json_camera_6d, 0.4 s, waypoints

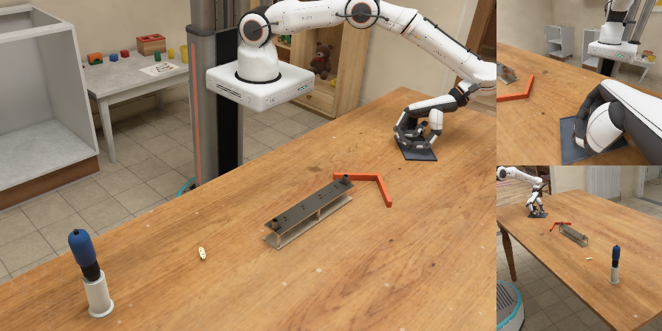R 504 -53 1376, -29 95 10, -85 -30 43, 0, tips 24 56 154, 27 76 157, 9 63 97, -15 58 87, -31 57 78. Base. Camera 717, 1 -84 -55
{"arm": {"position": [0.504, -0.053, 1.376], "rotation": [-0.435, -0.042, -0.900, -0.853, -0.302, 0.426], "gripper": 0.000, "thumb": [0.024, 0.056, 0.154], "index": [0.027, 0.076, 0.157], "middle": [0.009, 0.063, 0.097], "ring": [-0.015, 0.058, 0.087], "little": [-0.031, 0.057, 0.078]}, "base": [0.000, 0.000, 0.000]}

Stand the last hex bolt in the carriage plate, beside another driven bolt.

{"arm": {"position": [0.504, -0.055, 1.375], "rotation": [-0.435, -0.042, -0.900, -0.853, -0.302, 0.426], "gripper": 0.000, "thumb": [0.025, 0.058, 0.154], "index": [0.027, 0.074, 0.157], "middle": [0.009, 0.063, 0.097], "ring": [-0.015, 0.059, 0.086], "little": [-0.030, 0.057, 0.078]}, "base": [0.000, 0.000, 0.000]}
